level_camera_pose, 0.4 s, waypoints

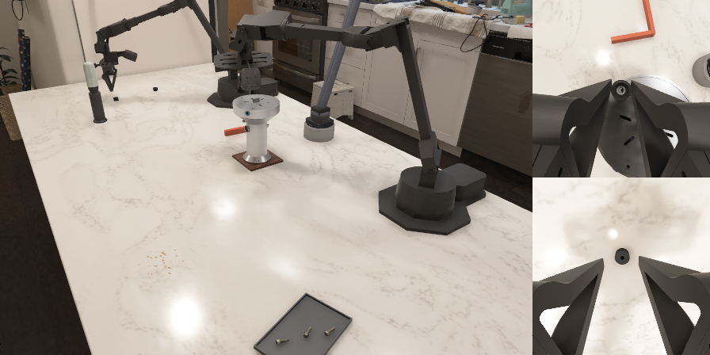R -615 509 1623, -1 100 0, -26 0 97, 35. L -70 352 1128, -12 86 49, 97 1 23, 19. Camera 565, 0 49 87, 100 0 0
R346627656499600500474500597035 L482588532488586549597501523019

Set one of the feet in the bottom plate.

L483588532488587549597500522015
